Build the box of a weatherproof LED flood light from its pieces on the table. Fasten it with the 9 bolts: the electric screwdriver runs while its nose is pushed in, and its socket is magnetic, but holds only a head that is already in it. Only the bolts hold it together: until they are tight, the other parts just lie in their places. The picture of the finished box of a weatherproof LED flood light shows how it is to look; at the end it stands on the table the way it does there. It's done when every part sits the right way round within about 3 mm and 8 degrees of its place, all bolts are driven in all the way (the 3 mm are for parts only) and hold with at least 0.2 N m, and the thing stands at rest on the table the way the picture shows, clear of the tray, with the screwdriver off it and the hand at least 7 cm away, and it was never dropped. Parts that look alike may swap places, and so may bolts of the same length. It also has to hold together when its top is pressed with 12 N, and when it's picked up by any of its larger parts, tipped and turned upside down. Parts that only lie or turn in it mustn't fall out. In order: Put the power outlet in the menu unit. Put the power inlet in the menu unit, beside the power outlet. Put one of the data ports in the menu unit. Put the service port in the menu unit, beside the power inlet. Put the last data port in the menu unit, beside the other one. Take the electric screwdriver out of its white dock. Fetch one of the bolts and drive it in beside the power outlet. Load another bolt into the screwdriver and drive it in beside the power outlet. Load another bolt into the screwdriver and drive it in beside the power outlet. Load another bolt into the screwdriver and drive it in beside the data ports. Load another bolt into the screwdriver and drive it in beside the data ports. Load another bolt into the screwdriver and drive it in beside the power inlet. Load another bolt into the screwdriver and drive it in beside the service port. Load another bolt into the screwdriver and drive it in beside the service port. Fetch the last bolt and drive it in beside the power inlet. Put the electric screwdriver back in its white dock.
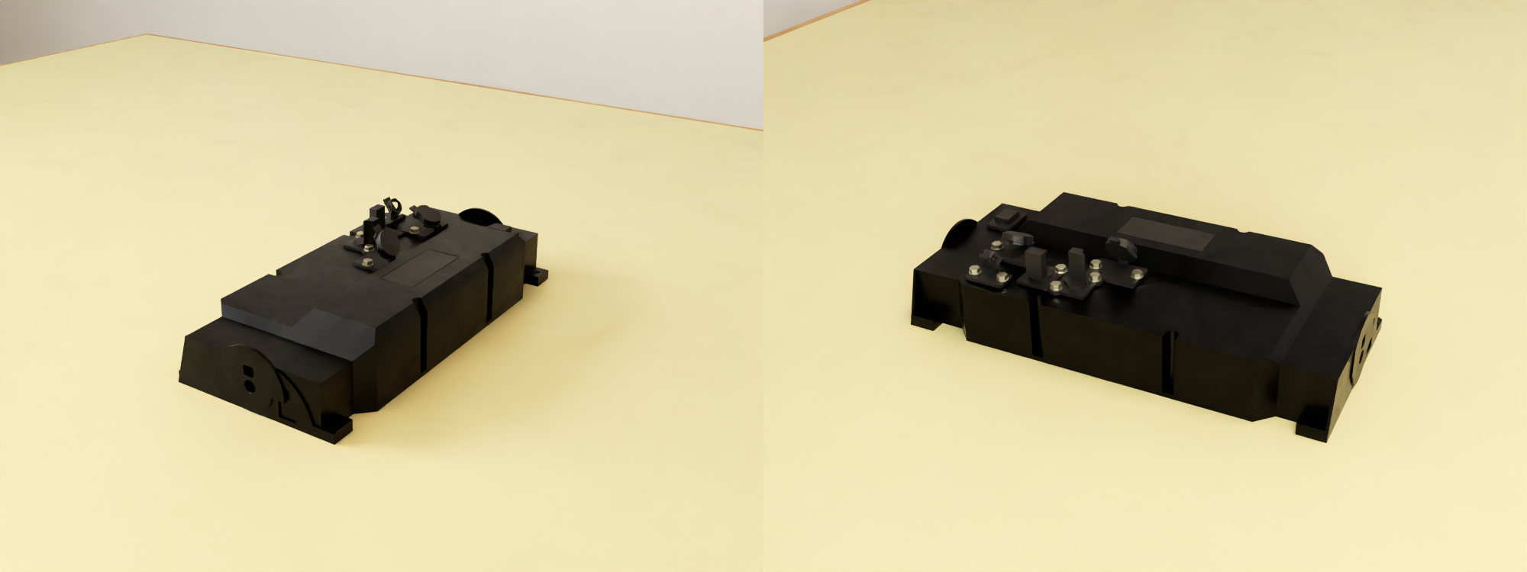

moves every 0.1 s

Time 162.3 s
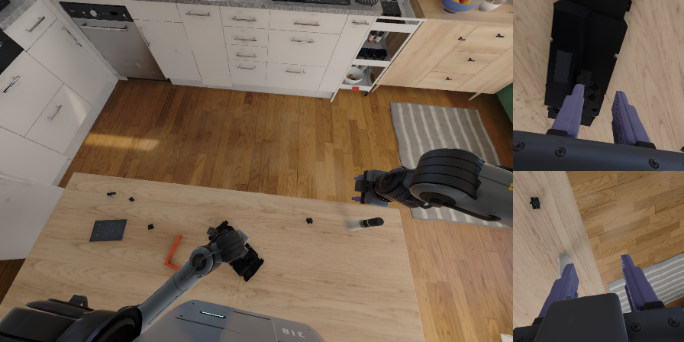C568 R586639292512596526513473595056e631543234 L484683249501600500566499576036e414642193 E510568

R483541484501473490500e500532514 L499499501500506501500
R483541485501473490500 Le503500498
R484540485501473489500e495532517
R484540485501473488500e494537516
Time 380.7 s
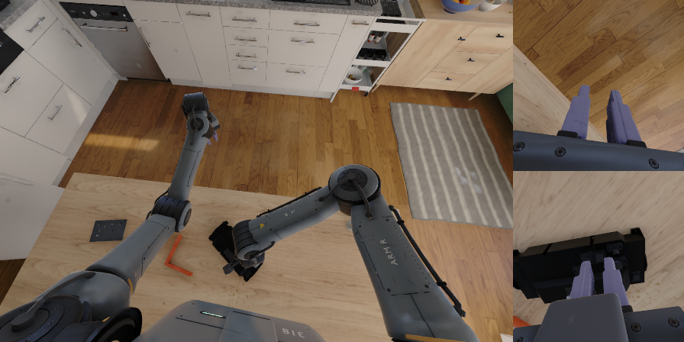C567 R486692245495600497570501429016e548593280 L445664360501600500582499557024e429633276 E510568

R501484500
R501479500
R501475500
R500475499
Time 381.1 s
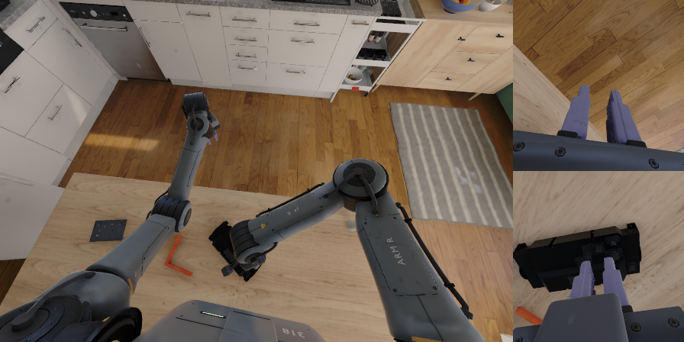C567 R486684245495600497570501429016e549587282 L445664360501600500582499557024e429633276 E510568

R499482500
R500490500
R500495499
R500499500
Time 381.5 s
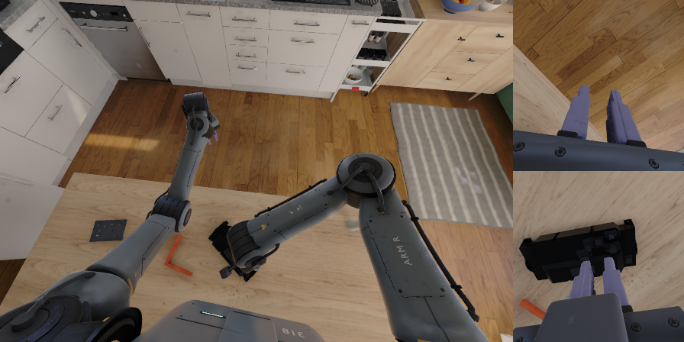C567 R486678245495600497570501429016e549584282 L445664360501600500582499557024e429633276 E510568

hold
hold
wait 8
B498500504
B491500516
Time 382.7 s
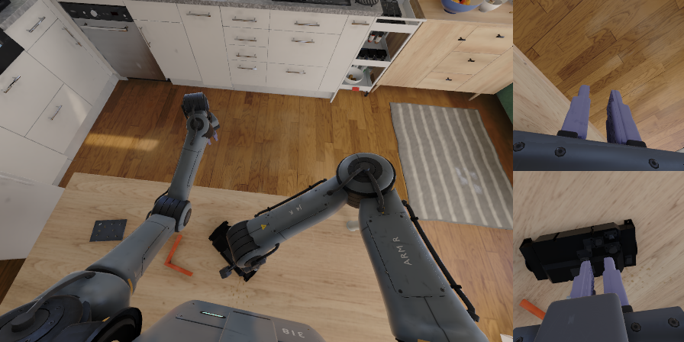C567 R486678245495600497570501429016e548584282 L445664360501600500582499557024e428633275 E510568

B482500534
B473499550
B468499558
B468500559
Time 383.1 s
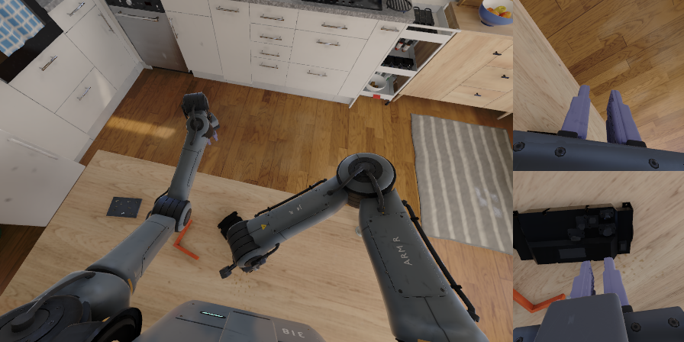C568 R492679242495600497573501431016e554585282 L447665356501600500580499560024e434634271 E510568

B472500553
B478500540
B488500522
hold
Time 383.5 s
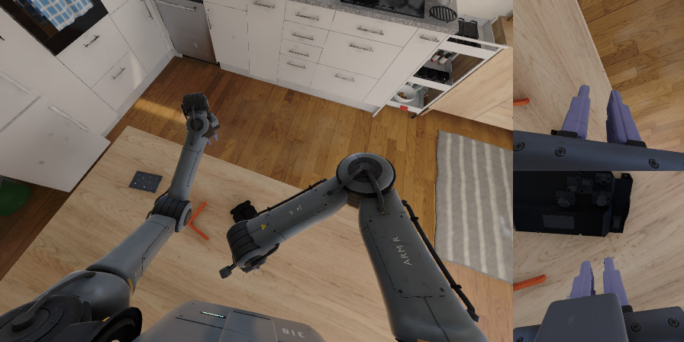C568 R490678238495600496572501430016e553584278 L447665352501600500581499559024e433633268 E510568

hold
hold
hold
hold
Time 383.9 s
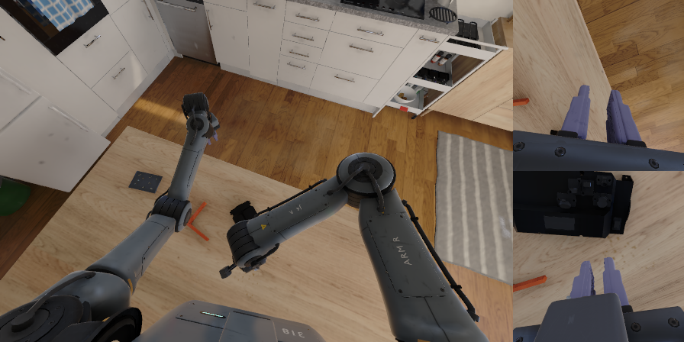C568 R496681242495600497572501430016e558587281 L453667356501600500581499559024e438636271 E510568

hold
hold
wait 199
R502499501500500500540
R506498504500501500540
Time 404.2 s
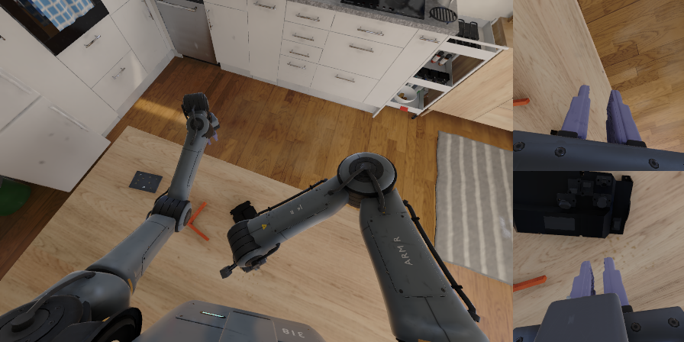C568 R497681242495600497571501430016e559587281 L453667356501600500581499559024e438636271 E510568

R512495509500503500540
R521492514500506500540
R530489518500508499531
R537488520500509499500
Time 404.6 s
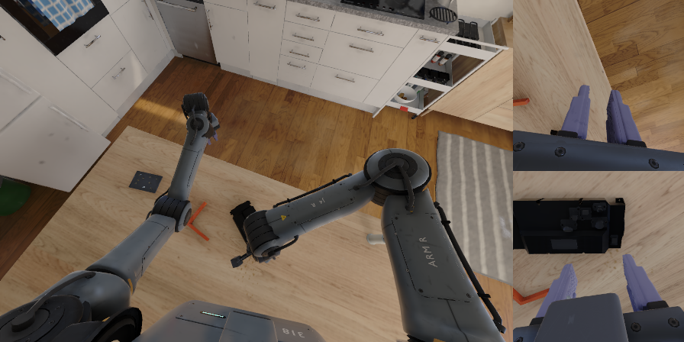C568 R507677249496600497564501423062e570583281 L453667356501600500581499559024e439636271 E510568

R541487521500510499500
R544487519499511499500
R543488516499511499500
R542489514500510499500
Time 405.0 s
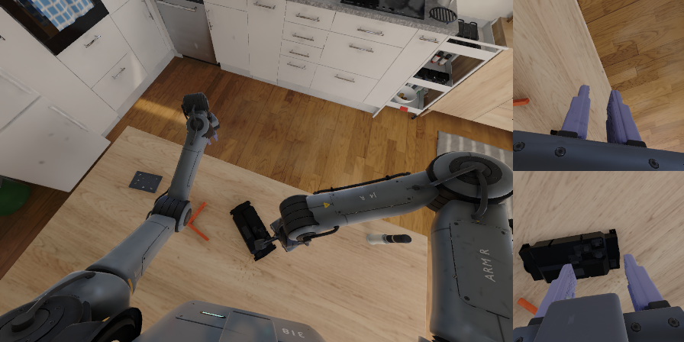C568 R526671257496600497551500414062e593575275 L453667356501600500581499559024e438636271 E510568

R541490513500510499500
R543491512500510499500
R546491511500511499500
R547491510500511499500
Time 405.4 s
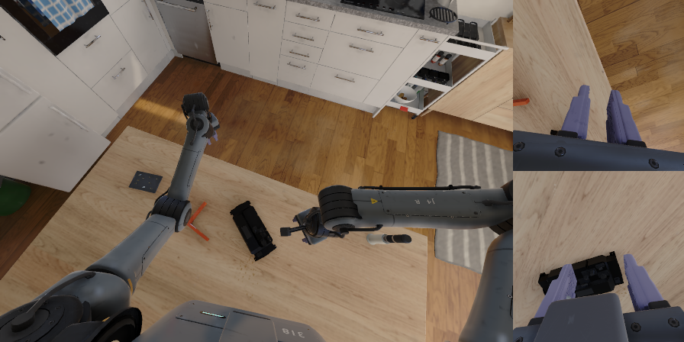C568 R546667262497600498536499407062e613570263 L453667356501600500581499559024e439636271 E510568

R547491510500512499500e539487461
R548491508500512499500 Le500500500
R549491505500512499500
R550491503500512499500
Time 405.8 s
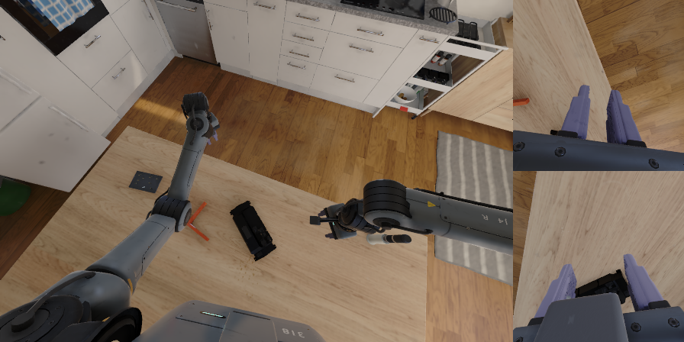C568 R567663266497600498519499402062e630565244 L453667356501600500581499559024e438636271 E510568

R550493501500511499500
R550492500500511499500
R550493499500512499500
R549494498500512499500
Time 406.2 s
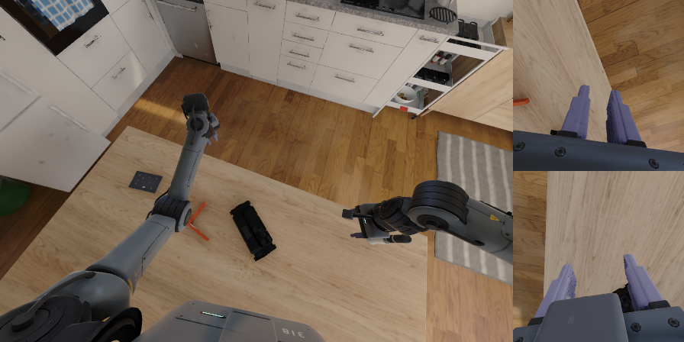C568 R589660265498600499501499400062e640565222 L453667356501600500581499559024e439636271 E510568

R548495497500511499500
R545494497500511499500
R543495495500511499500
R544497493500510499500
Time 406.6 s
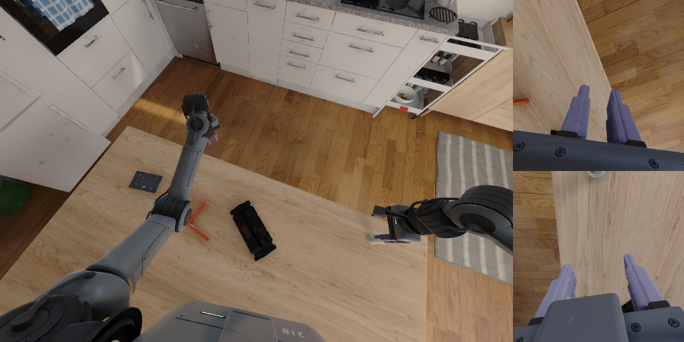C568 R607658264498600499486499401062e643567204 L453667356501600500581499559024e439636271 E510568

R545498490500510499500
R545497488500511499500
R543497487501510499500
R539498486501509499500
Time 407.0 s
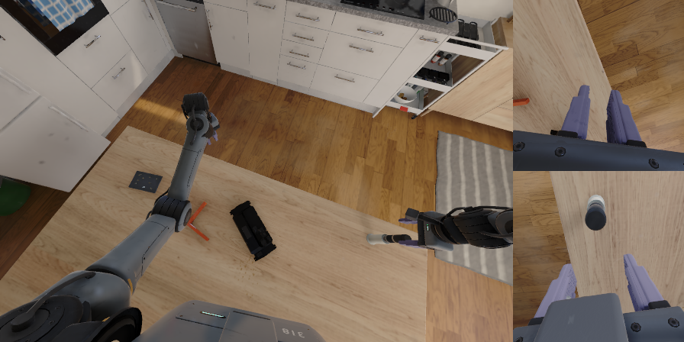C568 R629656258499600500469500405062e643570190 L453667356501600500581499559024e439636271 E510568

R531499486500507499500
R521499490500505499500
R512500494500503499500
R506501497
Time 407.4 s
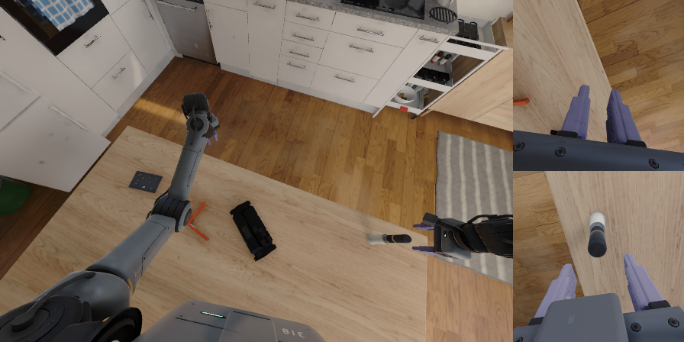C568 R637656254500600500463500407062e642572184 L453667356501600500581499559024e439636271 E510568

hold
hold
hold
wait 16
R500501500
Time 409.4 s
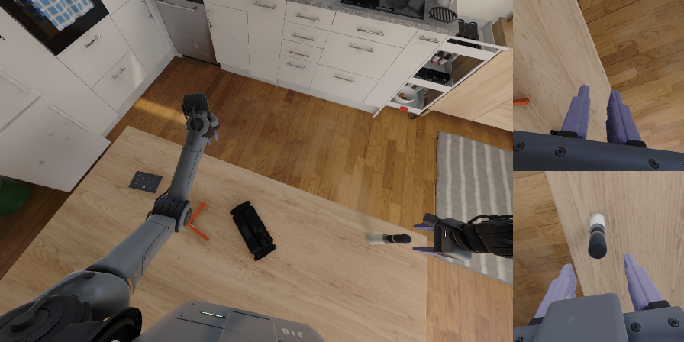C568 R637656254500600500463500407062e642572183 L453667356501600500581499559024e439636271 E510568

R500504500
R501510500
R502515500
R502520500
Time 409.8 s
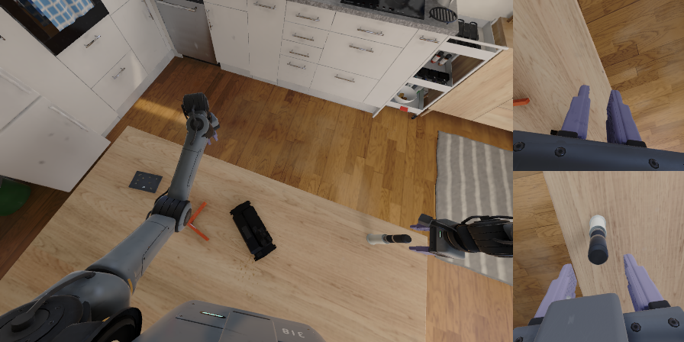C568 R632658251500600500463500407062e637569181 L448664353501600500581499559024e433633268 E510568

R502525500
R501529500
R501531500
R501530499
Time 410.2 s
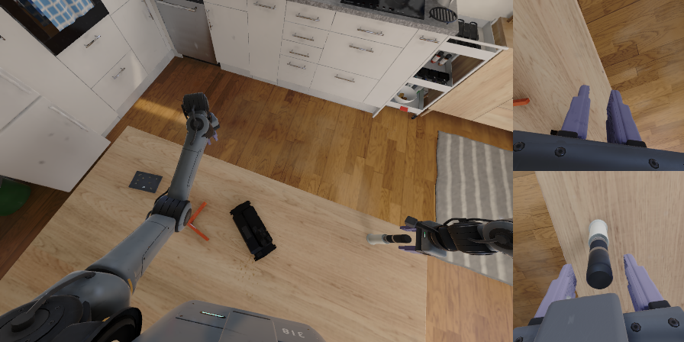C568 R638674254500600500463500407062e643572188 L453667356501600500581499559024e438636271 E510568

R500527500
R499522500
R499516500
R500510500
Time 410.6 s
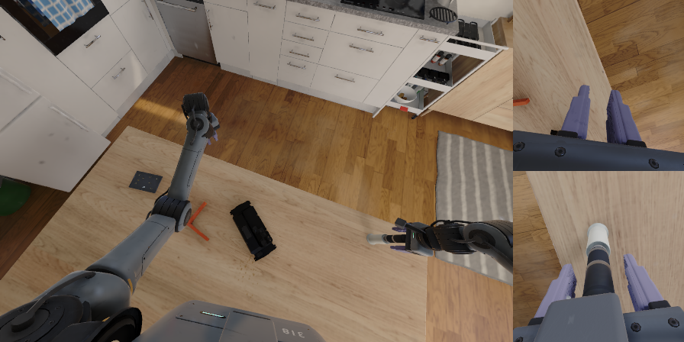C568 R638683254500600500463500407062e643573192 L453667356501600500581499559024e439636271 E510568

R500506500
hold
hold
R500500500500500500460
R500500500500500500460
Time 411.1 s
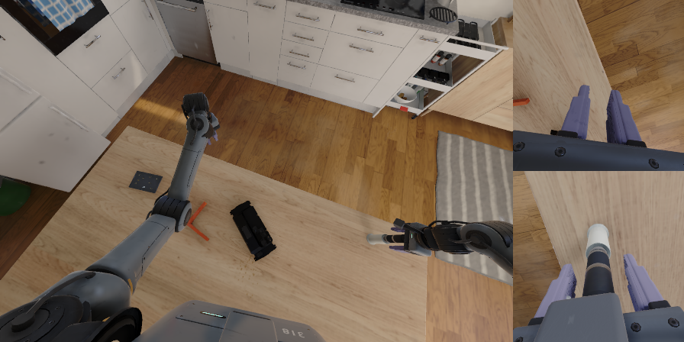C568 R638684254500600500463500407062e643573193 L453667356501600500581499559024e439636271 E510568

R500500500500500500460
R500500500500500500460
R500500500500500500460
hold
R500499500
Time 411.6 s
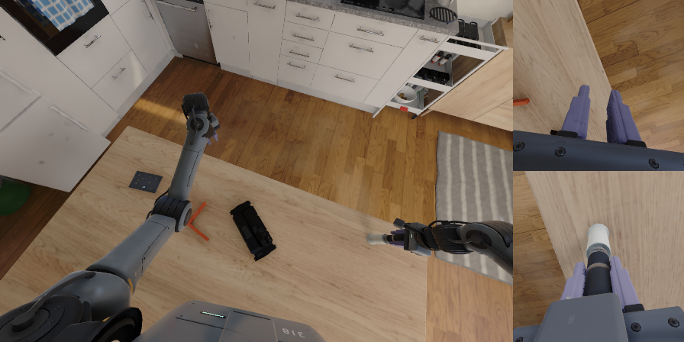C568 R638684254500600500463500407030e643573193 L453667356501600500581499559024e439636271 E510568

R500497500
R500493500
R500486501
R500480501
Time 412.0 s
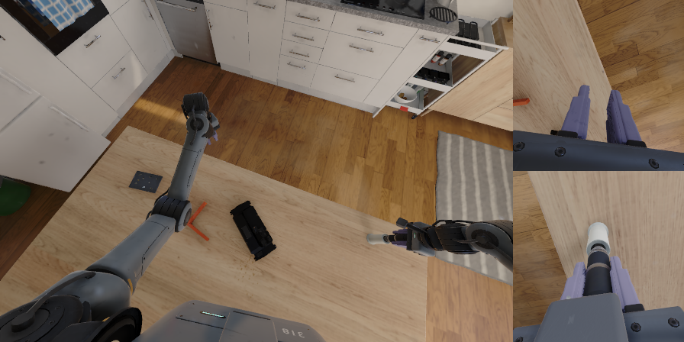C568 R633678251500600500463500407030e638570188 L448664353501600500581499559024e433633268 E510568

R500473502
R501466502
R501461501
R500460500
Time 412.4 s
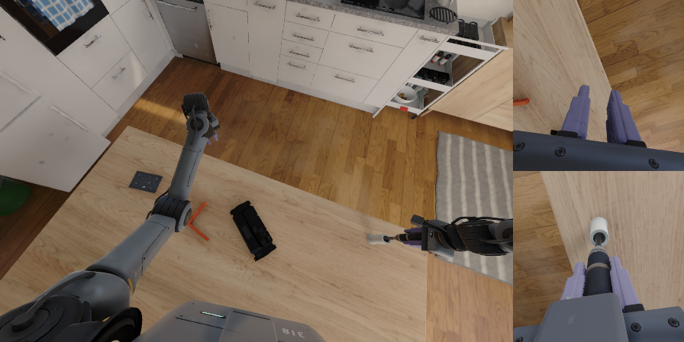C568 R638665254500600500463500407030e643571186 L453667356501600500581499559024e439636271 E510568

R499465500
R499472500
R500481500
R500488500
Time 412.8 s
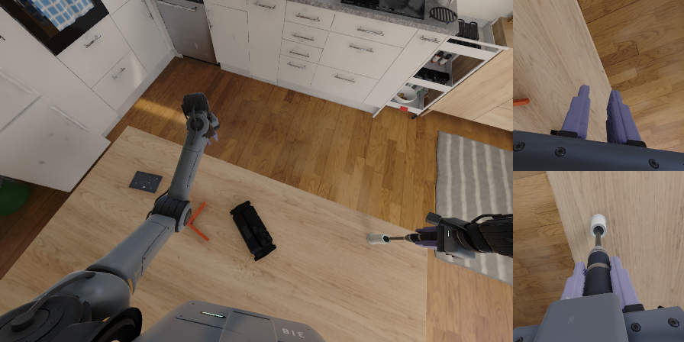C568 R638655254500600500463500407030e642571184 L453667356501600500581499559024e439636271 E510568

R499494500
R500497500
hold
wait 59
L499500502501500501500
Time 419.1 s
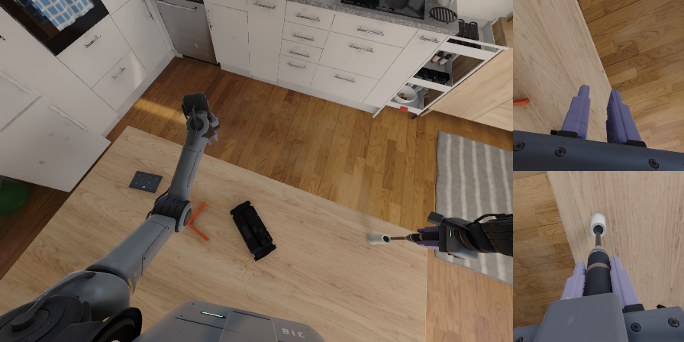C568 R632650251500600500463500407030e637568180 L448664353501600500581499559024e433633268 E510568

L496499506503502503500
L491497513505504507500
L486495521508506511500
L482493528511509515500
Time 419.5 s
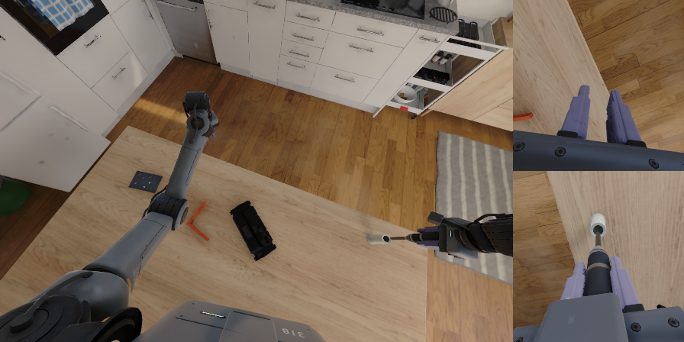C568 R632650251500600500463500407030e637568180 L444663359491599508584504554024e430632270 E510568

L480491533514512518500
L479488538516515520500
L480489541517518521500
L483490542517522521500e467487506
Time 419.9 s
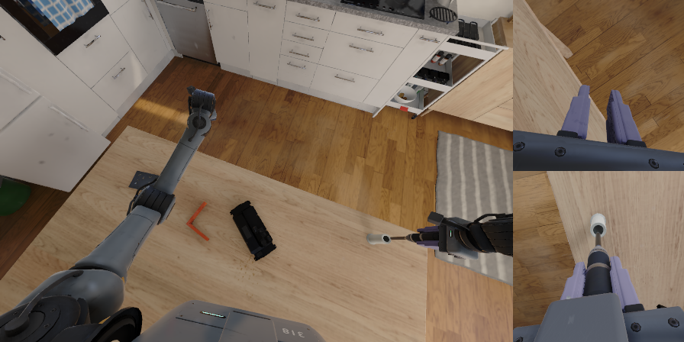C568 R632650251500600500463500407030e637568180 L435659375467588534591519537024e420627274 E510568

L485496539515525521500
L485505532511527519500e461481505
L484517522506529518500e459479503
L477529510500530515500e458477500
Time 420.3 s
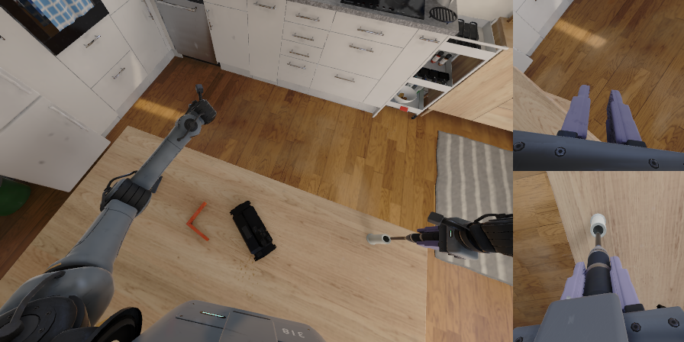C568 R632650251500600500463500407030e637568180 L429661388463569562590544505024e404619276 E510568

L468540498493530513500e458474498
L459543486486529511500e459471497
L449541474481527510500e461470495
L442535465479524507500e463468492
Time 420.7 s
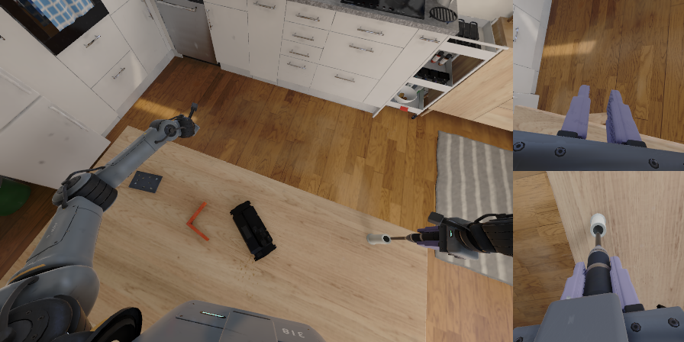C568 R632650251500600500463500407030e637568180 L411678383477575562573556460024e386607275 E510568

L438527457477520504500e466468491
L436520451476516502500e470469490
L437514444476512499500e473471488
L440509440477508497500
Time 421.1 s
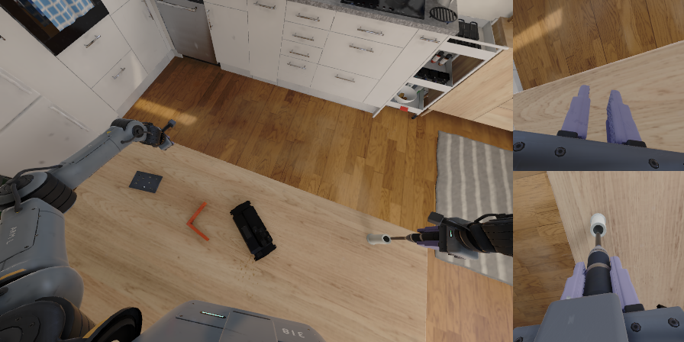C568 R632650251500600500463500407030e637568180 L383687362487592538557538428024e373593270 E510568

R500500500 L446504439478504496500e479478486
Re500499500 L453500440480501495500
L461496446483499495500
L470496453486499495500e488486489
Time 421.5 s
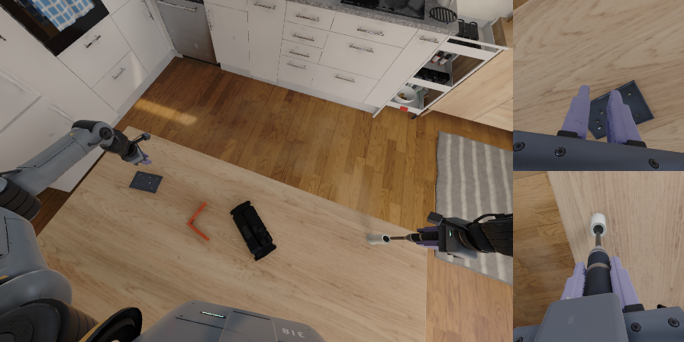C568 R638654255500600500463500407030e642570184 L368691340494599511557512419024e370588267 E510568

Re500501500 L479497462489498495500
L485496473493498496500
L492497485496499498500
L498500493
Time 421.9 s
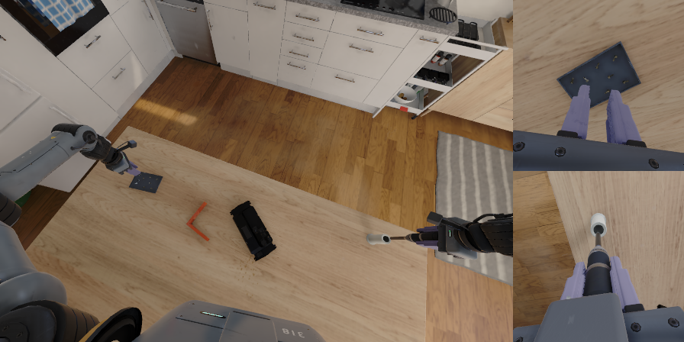C568 R638654254500600500463500407030e642571184 L360689328500600500559500419024e367585264 E510568

L501500499499500500500
hold
L500500501
hold
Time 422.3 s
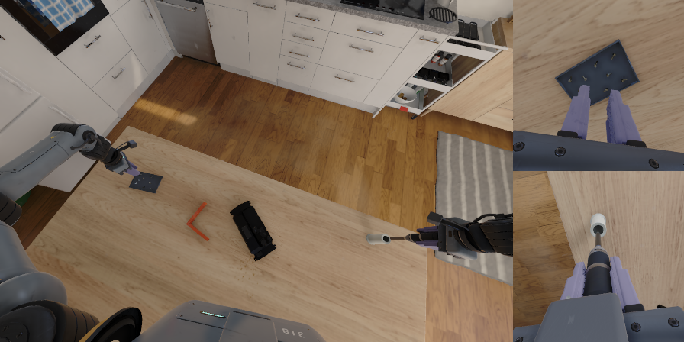C568 R638654254500600500463500407030e642571184 L360689327500600499559499419024e367585264 E510568

hold
hold
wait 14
R499499502500501500500
R497498504
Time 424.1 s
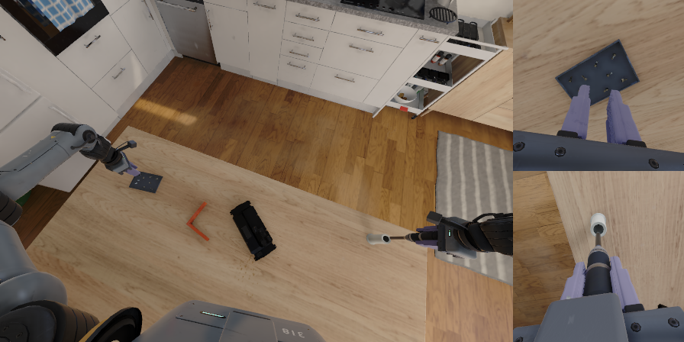C568 R637654255500600500462500407030e642571184 L360689327500600499559499419024e367585264 E510568

R495498507500502500500
R493498509500503500500
R494498509500503500500
R495498508500502500500
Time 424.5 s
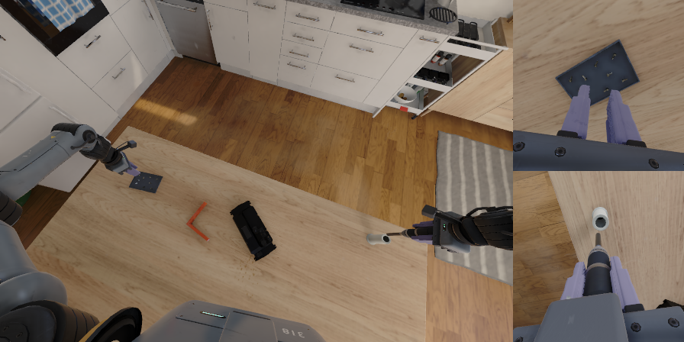C568 R635653258500600500459500409030e643570188 L360689327500600499559499419024e367585264 E510568

R495499507500502500500
R494499507500502500500
R494499506500502500500
R494498506500502500500
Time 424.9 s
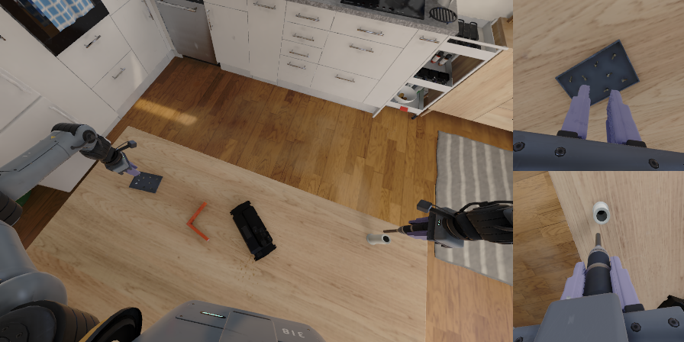C568 R632653261500600500456500410030e643570191 L360689327500600499559499419024e367585264 E510568

R495498506500502501500
R496498506500502500500
R492497510500504500500
R479495522500508500500
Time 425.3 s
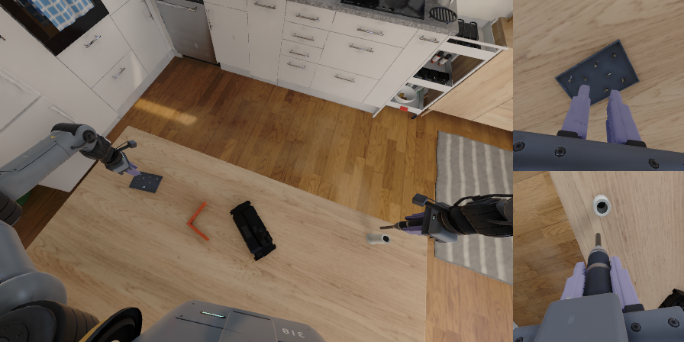C568 R629652265500600500451499413030e643569195 L360689327500600499559499419024e367585264 E510568

R468494532500511500500
R461493534500513500500
R457492532500514500500
R454492531501515500500e491491547
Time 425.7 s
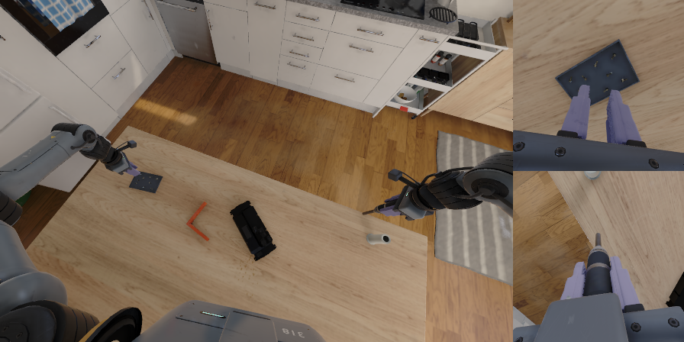C568 R613650278500600499437500423030e642567213 L360689327500600499559499419024e367585264 E510568

R451492529501515500500e487488547 Le499500500
R449492526500516500500
R448492519500516500500e481489545
R445491517500516500500e478484543 Le499498500
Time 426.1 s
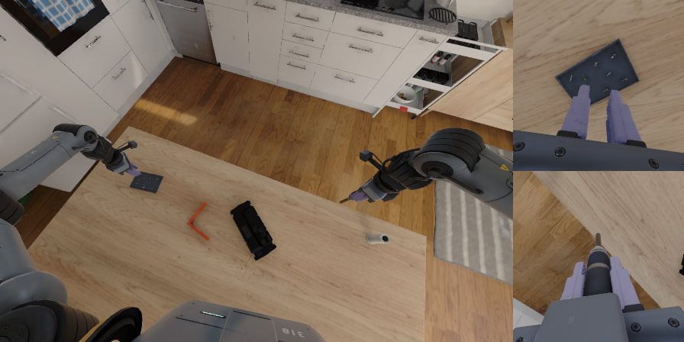C568 R588647290500600500418500442030e635564234 L360690328500600499559499419024e367585264 E510568

R445493514500517500500e474485541
R446494507500517500500e473488538
R445492505500517501500e472485535
R446495501500517501500e469486533
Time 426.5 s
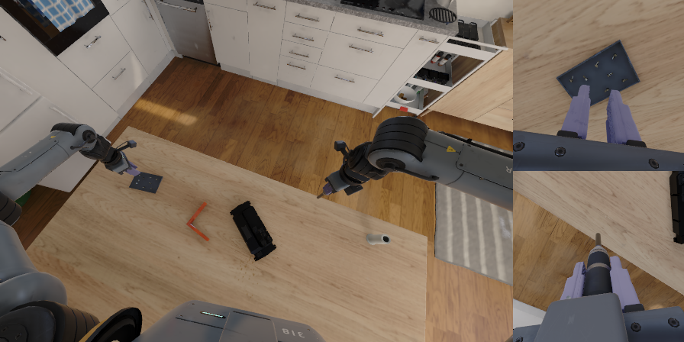C568 R567644294500600500408500462030e623556252 L360689328500600499559499419024e367585264 E510568

R448497495500517500500e468488530
R450496492500517500500e468486527
R453498489500517501500e468487524
R457499485500516500500e468488520
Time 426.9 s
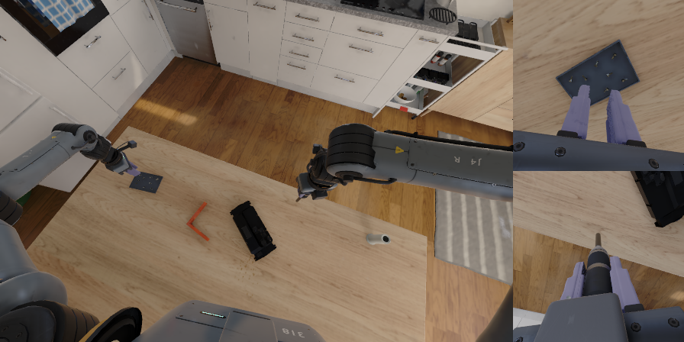C568 R542643289500600500401500490030e609551264 L360690328500600499559499419024e367585264 E510568

R460500483500516500500e468489518
R463501481500516500500e469491515
R466501480500515501500e471490513
R470503478500514501500e472492511
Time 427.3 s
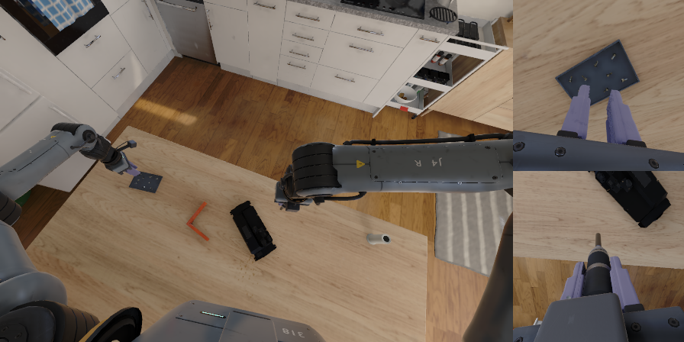C568 R526643280500600500401500513030e595546271 L360689327500600499559499419024e367585264 E510568

R474503478500513500500e473492509
R477504478499513500500e475494508
R480504478499513500500e477494506
R483504480500512500500e479494505
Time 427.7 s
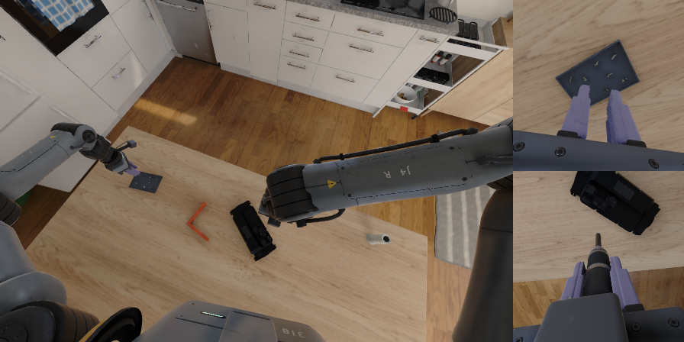C568 R517646271500600500405500532030e583543275 L360689328500600499559499419024e367585264 E510568

R486504480500510500500e481496504
R489503483500509500500e483496503
R491504484500508501500e485496503
R493503485500508500500
